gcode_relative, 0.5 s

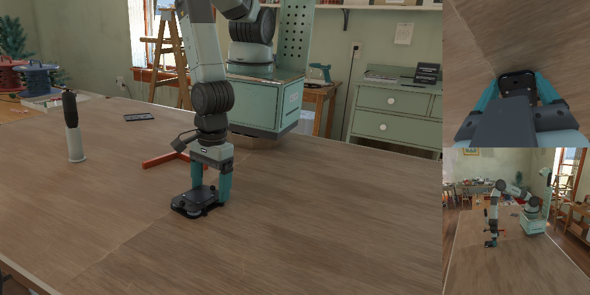R 421 93 23, 0 -1 -100, 17 99 -1, 78. Camera 1023 478 414, -80 -48 -37, -52 85 3

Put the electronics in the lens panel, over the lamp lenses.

G91 G1 X0.0 Y0.1 Z-0.6 A0.1 B-0.1 C0.0 S92.5
